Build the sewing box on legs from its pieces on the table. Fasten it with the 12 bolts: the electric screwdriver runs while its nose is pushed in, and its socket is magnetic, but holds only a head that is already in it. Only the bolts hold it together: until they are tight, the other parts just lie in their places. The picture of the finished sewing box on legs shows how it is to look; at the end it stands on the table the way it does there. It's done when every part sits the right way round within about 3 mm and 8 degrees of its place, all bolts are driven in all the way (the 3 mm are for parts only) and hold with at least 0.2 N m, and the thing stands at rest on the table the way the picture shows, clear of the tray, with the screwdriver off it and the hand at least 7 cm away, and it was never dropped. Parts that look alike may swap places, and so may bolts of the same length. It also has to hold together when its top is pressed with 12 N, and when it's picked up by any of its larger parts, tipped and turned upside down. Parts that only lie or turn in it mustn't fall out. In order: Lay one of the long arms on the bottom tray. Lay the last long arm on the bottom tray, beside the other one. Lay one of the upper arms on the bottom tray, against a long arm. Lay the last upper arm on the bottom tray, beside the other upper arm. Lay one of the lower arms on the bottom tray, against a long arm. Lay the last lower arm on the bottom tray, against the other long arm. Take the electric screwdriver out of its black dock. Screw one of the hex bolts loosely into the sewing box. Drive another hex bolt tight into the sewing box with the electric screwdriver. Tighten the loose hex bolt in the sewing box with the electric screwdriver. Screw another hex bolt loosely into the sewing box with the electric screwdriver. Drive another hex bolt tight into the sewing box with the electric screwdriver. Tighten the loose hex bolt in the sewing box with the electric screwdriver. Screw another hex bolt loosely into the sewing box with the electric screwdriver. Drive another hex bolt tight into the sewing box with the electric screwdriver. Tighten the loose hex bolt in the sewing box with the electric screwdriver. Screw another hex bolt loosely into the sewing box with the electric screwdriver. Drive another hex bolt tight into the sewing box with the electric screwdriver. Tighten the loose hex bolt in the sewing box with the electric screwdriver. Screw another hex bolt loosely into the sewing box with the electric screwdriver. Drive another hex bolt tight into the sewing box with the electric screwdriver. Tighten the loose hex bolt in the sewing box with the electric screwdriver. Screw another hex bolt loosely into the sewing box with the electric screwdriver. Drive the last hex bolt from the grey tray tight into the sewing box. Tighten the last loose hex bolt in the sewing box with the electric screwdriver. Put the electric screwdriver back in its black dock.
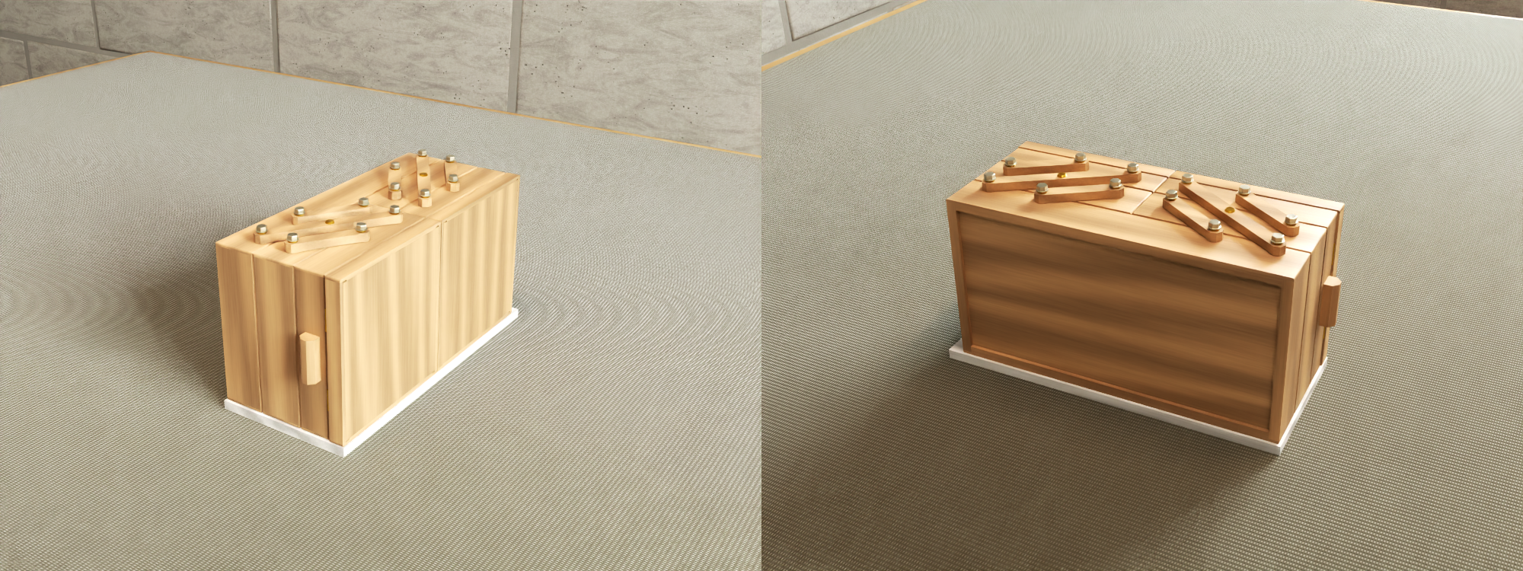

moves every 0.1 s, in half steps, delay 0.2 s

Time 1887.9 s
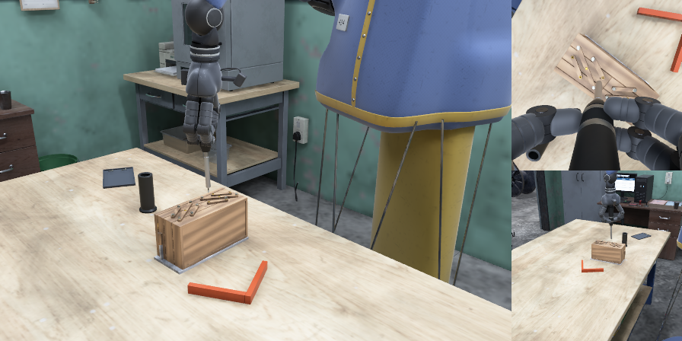C522 R472582505497600506483506402015t500476659i515515658m485513660e437458593

hold
hold
hold
hold
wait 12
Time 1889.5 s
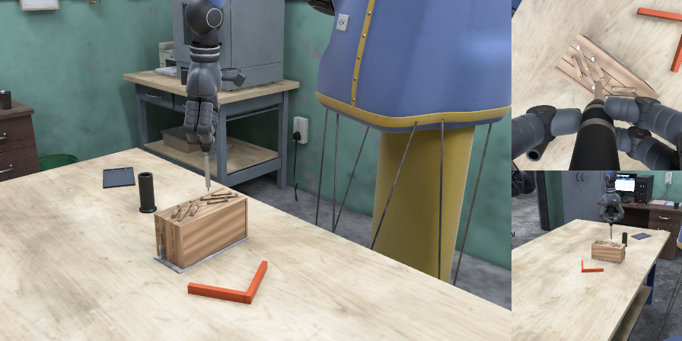C522 R472582505497600506483506402015t500476659i515515658m485513660e437458593

hold
hold
hold
hold
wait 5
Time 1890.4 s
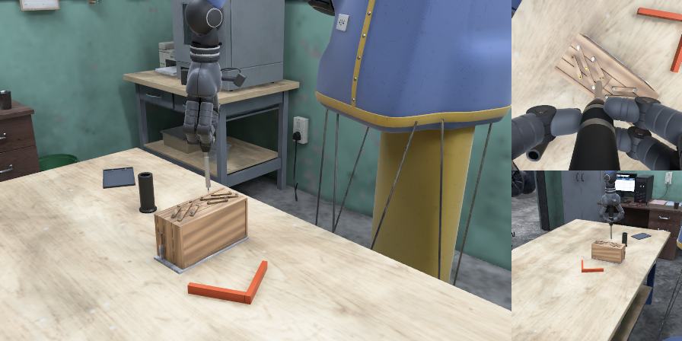C522 R472582505497600506483506402015t500476659i515515658m485513660e437458593

hold
hold
hold
hold
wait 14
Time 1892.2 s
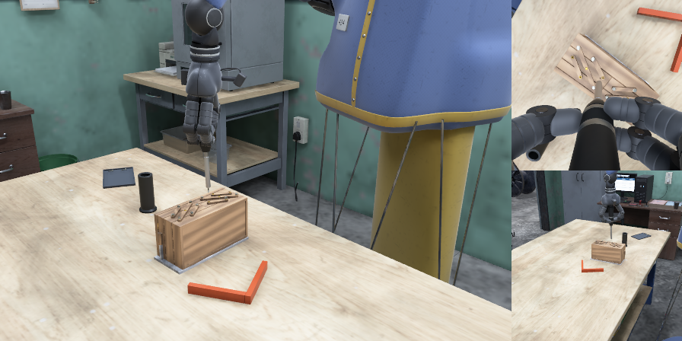C522 R472582505497600506483506402015t500476659i515515658m485513660e437458593

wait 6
Ri500490494
hold
hold
hold
hold
hold
